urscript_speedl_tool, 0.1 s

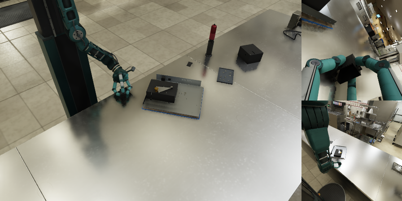R -160 884 986, 19 23 -95, -84 -47 -28, 26, tips 0 -23 152, 13 8 151, -22 13 151. Base. Camera 932, 0 69 72, 100 0 0

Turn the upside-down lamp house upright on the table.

speedl(in_tool([-0.013, -0.013, 0.013, 0.00, 0.00, 0.00]), a=5)
rq_move(236)
set_thumb([0.000, 0.000, 0.000])
set_index([0.000, 0.000, 0.000])
set_middle([0.000, 0.000, 0.000])
set_base([0.000, 0.000, 0.00])
